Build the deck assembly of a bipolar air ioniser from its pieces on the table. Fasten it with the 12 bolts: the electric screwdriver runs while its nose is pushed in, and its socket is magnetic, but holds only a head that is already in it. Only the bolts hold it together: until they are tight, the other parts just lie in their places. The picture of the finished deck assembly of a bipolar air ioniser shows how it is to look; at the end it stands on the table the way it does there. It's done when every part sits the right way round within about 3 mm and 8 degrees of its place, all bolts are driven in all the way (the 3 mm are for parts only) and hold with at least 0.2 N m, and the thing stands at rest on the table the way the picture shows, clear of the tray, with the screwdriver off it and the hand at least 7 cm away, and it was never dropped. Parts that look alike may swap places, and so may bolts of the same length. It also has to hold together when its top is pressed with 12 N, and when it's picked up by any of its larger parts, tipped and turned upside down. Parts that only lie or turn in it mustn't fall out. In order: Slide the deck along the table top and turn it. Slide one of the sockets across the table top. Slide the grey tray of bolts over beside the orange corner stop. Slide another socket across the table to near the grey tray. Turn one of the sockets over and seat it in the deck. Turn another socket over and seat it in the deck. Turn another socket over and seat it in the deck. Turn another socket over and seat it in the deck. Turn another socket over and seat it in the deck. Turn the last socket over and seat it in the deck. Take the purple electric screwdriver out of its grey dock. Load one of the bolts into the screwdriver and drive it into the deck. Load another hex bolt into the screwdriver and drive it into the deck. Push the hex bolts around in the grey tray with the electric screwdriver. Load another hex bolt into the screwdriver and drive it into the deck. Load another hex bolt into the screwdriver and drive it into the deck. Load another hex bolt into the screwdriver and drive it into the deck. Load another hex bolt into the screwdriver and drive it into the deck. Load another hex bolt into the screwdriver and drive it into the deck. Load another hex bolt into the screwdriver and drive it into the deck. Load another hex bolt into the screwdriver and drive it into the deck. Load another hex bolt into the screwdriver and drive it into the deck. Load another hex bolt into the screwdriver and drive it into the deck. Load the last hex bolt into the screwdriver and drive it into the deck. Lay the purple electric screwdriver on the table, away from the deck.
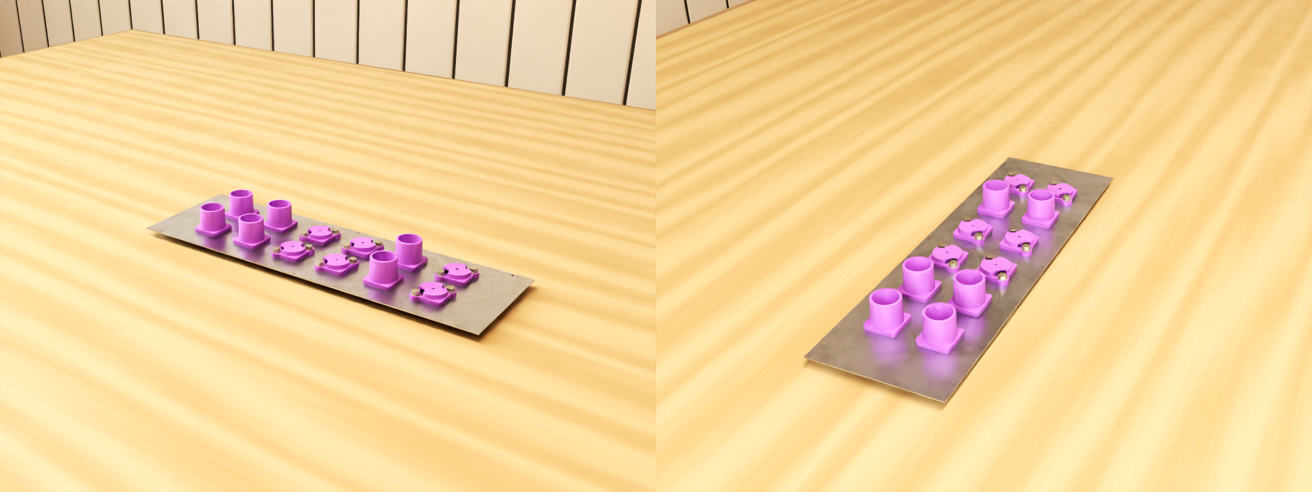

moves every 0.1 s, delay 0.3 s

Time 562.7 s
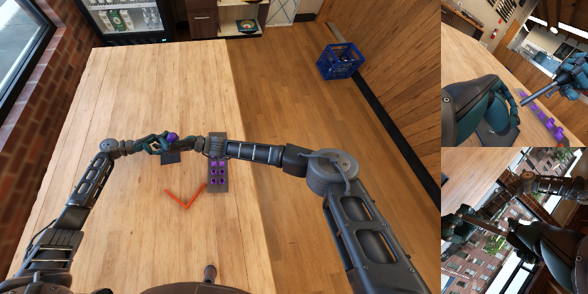C565 R444620322426482565437483424000t565595579i521537582m505531570r489537572e569592275 L438658320586533461457505410000t517460606i519448608m507455563r490457556e382627230 E507566

hold
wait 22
Lt501496498
hold
hold
hold
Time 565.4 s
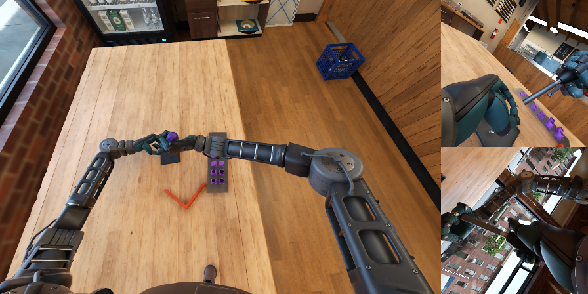C565 R445619322426482565437483424000t565595579i521537582m505531570r489537572e570592275 L438658320586533461457505410000t517460606i519448608m507455563r490457556e382627230 E507566

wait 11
R499500500
R498503501
R497505501
R497505501
R498504502
hold
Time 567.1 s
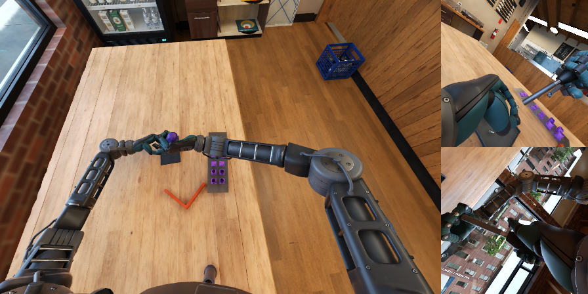C565 R444620322426482565437483424000t565595579i521537582m505531570r489537572e568592275 L438658320586533461457505410000t518460606i519448607m507455563r490457556e382627230 E507566

R499500500
hold
hold
hold
hold
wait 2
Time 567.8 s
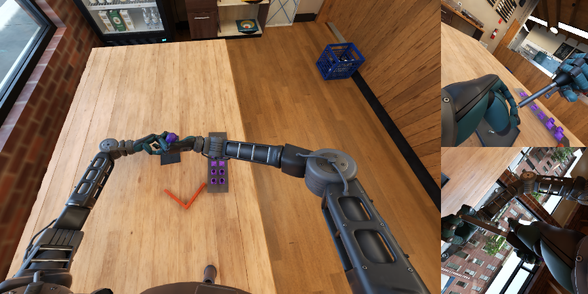C565 R443622323426482565437483424000t565595579i521537582m505531570r489537572e567593275 L438658320586533461457505410000t518460606i519448607m507455563r490457556e382627230 E507566

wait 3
R500500501 L500500500500499500500
R499501501 Lt501496499
R499501501
hold
R500501501
Li501506496
hold
R499500501 Lt501495497i501504499
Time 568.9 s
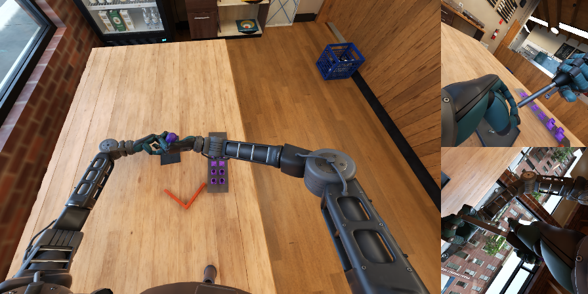C565 R443622323426482565437483424000t565595579i521537582m505531570r489537572e567593275 L438658320586533462458505409000t518460606i519448607m507455563r490457556e382627229 E507566

Lt500495497
Lt500495497i501504498
L500500500499502501500t500495497i500504498
R500500500 L500500501498504501500
L500500502498505501500
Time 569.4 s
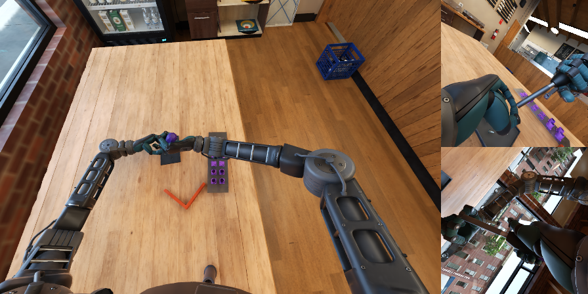C565 R443623323426482565437483424000t565595579i521537582m505531570r489537572e566593275 L438658320586533462458505409000t518459606i520449607m507455563r490457556e382627229 E507566

R500499501 L500500501498505501500
L500500500498505501500
L500501500497505501500
R499499500 L500500501497505501500
L500500501498505501500
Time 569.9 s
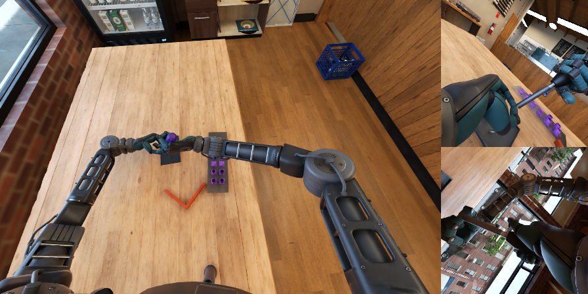C565 R443623323426482565437483424000t565595579i521537582m505531570r489537572e566593275 L438658320583533454451501413000t518459606i519449607m507455563r490457556e382626234 E507566

L500500501498505501500
R500500499 L500500501497505501500
L500500501497505502500
R501500501 L500499501498505501500
R500500502 L500500501498505501500
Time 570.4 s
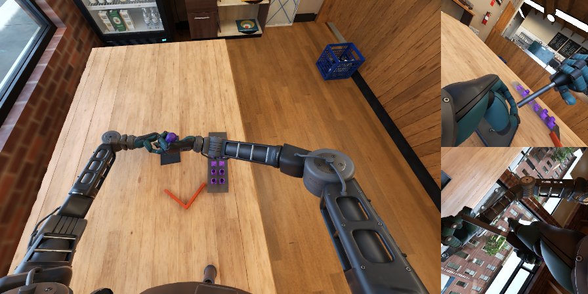C565 R443623323426482565437483424000t565595579i521537582m505531570r489537572e566593275 L438658320577532445443496418000t518459606i519449607m507455563r490457556e384625240 E507566

L501500501497505501500
R499499500m500501494 L501500501497505501500
R499499499 L501500501498505501500
L501500500499504501500
hold
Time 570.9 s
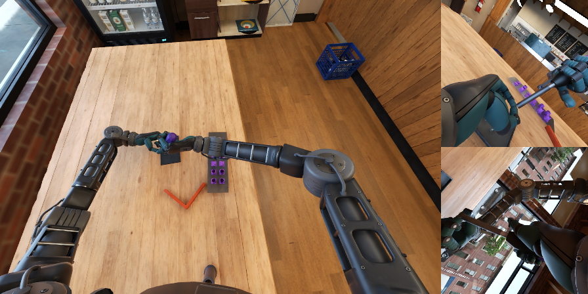C565 R443623323426482565437483424000t565595579i521537582m505531570r489537572e566593275 L438658320571530436436491424000t518459606i519449607m507455563r490457556e385624246 E507566

R501499500
hold
R501498500
R501496500i501499494
R501495500
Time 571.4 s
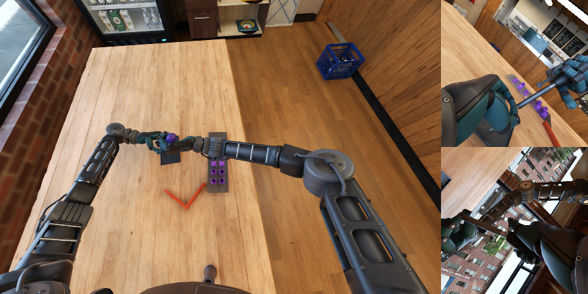C565 R443623323426482565437483424000t565595579i521537582m505531570r489537572e567593275 L438658319568530433433489427000t518459606i519449607m507455563r490457556e386623248 E507566

R502495499r500501495
R503494499e506500499
R503493499
Rr500501495
hold
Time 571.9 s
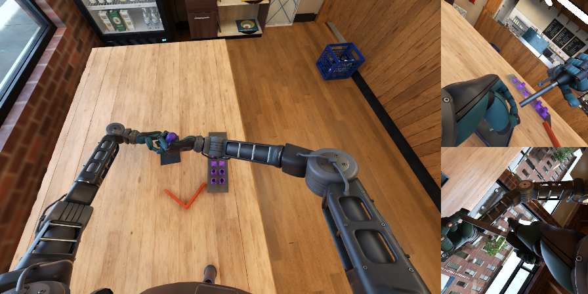C565 R444621322426482565437484424000t565595579i521536581m505531570r489536572e569593275 L438658319568530433433489427000t518459606i519449607m507455563r490457556e386623248 E507566

hold
Rr500501495
Ri500499494m500501494
hold
hold
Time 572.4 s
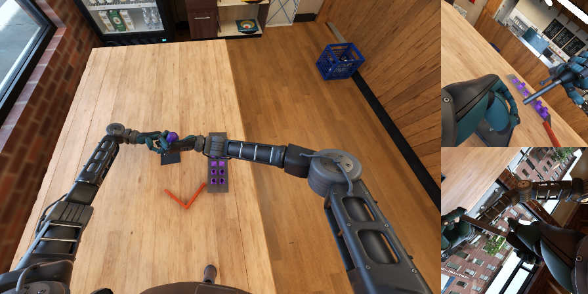C565 R444620322426482565437484424000t565595579i521536581m505530570r489536572e570593274 L438659319568530433433489427000t518459606i519449607m507455563r490457556e386623248 E507566

Ri500500494r500501495
Rm500502494
hold
hold
hold
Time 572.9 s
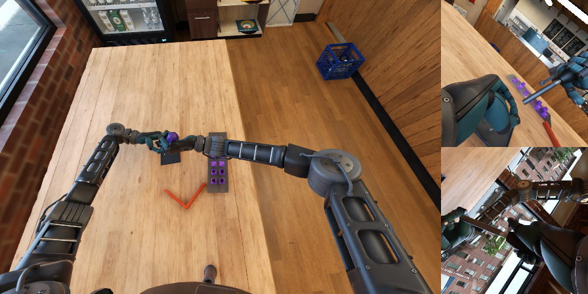C565 R444620322426482565437483424000t565595579i521535580m505530569r489535571e569593274 L438658319568530433433489427000t518459606i519449607m507455563r490457556e386623248 E507566

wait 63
R500499501
R500496501 L493498503502501501500t501496498i501503498m500500501r500500501
R500493500 L484495506505503503500t500501499i500497500m500502504r500501505
R502485500 L486494510511507506500t500506500i499492500m500501506r500500507
R505476500 L496496512516510508500t500507501i499491501m500502508r500502508
R518480498 L504496513518512509500t500505501i499494501m499500506r500501505
R533491496 L506497513519513510500m499499505r500501503
R542502495 L505497512519513510500
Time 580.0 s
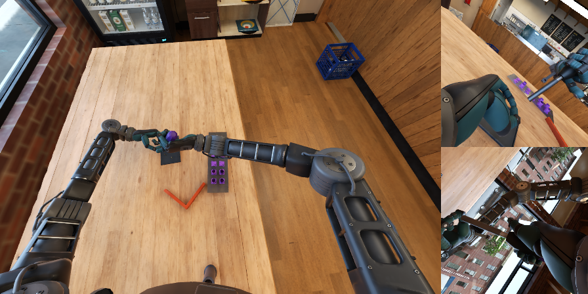C565 R445615322426482565437483424000t565595579i521535580m505530569r489535571e572590275 L433657322561542433428493431000t518463606i519444607m507457568r490458562e386620253 E507566

R544505495 L505497511519512510500
R543506494 L504498512520511511500e496491506
R543505494 L504499513521509511500
R540506495 L504502515521506511500
R535505496 L505506517521501510500
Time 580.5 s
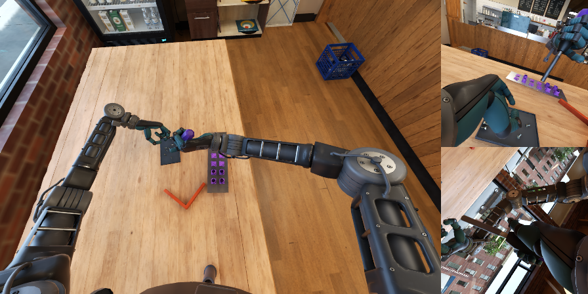C565 R464613320426482565437484424000t565595579i521535579m505530569r489535571e590585270 L435657330535574442414501448003t518466607i518440608m506456574r490459566e387615259 E507566

R523503498 L505514518521496509500
L504521518521492508500
Ri500499494 L504525517520491507500
R499500501 L503524516517491506500
L503516510511494504500
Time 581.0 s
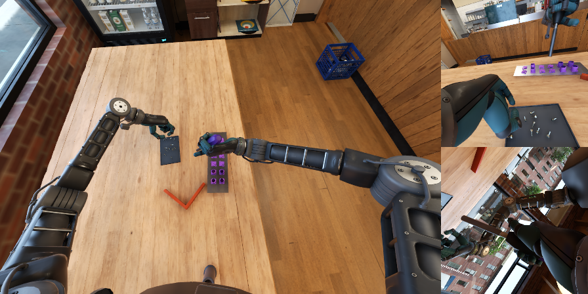C565 R482615317426482565437483424000t565595579i521535579m505530569r489535571e601582265 L436662340517595475413503452003t518466607i518440608m506456574r490459566e384616255 E507566

Rm500502494r500501495 L502507504
hold
hold
hold
Rm500502494
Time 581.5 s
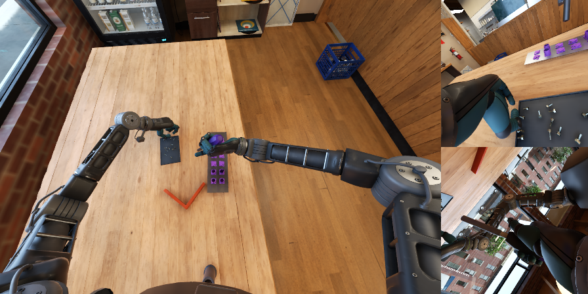C565 R481615317426482565437483424000t565595579i521534579m505529568r489535571e601582266 L437670346511599497418507444003t518466607i518440608m506456574r490459566e384619252 E507566

hold
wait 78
L501501498
L502502496
L503502496
L503501497
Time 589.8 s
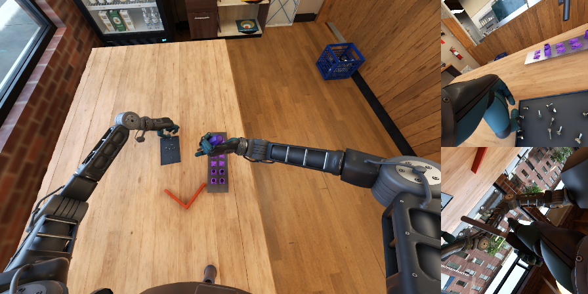C565 R481615317426482565437483424000t565595579i521534578m505529568r489535570e601582265 L438670346511599497418507444003t518466607i518440608m506456574r490459566e384619251 E507566

L502502497500499500500
L502502497
L503503497
L503503497
L503503498
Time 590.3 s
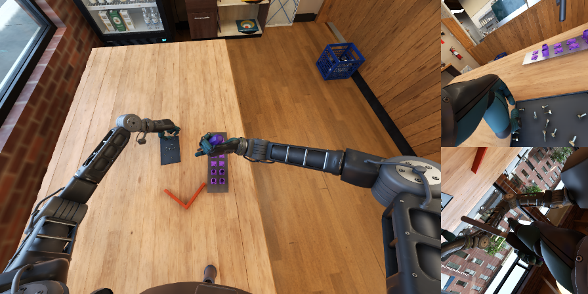C565 R481615317426482565437483424000t565595579i521534578m505529568r489535570e601582265 L439672344511599497418507443003t518466607i518440608m506456574r490459566e383619250 E507566

L502504498
L501505499500499500500
L500504500
L500503500
L500503500
